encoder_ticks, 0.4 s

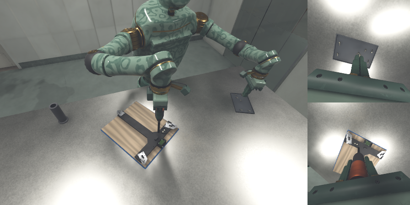R joints 121 52 -85 87 146 -133 25, 587 -330 172, 0 -1 -100, 86 -50 0, 35. L joints 88 28 -53 79 122 -139 -30, 636 195 54, -1 -8 -100, -82 57 -4, 2. Torso joints 142. Base. Camera 911 -542 643, -59 34 -73, 50 87 0
3426,2642,1081,3042,3704,540,2335,35,3050,2365,1448,2942,3440,466,1702,2,142,0,0,2048

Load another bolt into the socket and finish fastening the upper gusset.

3424,2642,1079,3044,3701,540,2336,26,3022,2421,1459,3127,3505,619,1926,0,142,0,0,2048
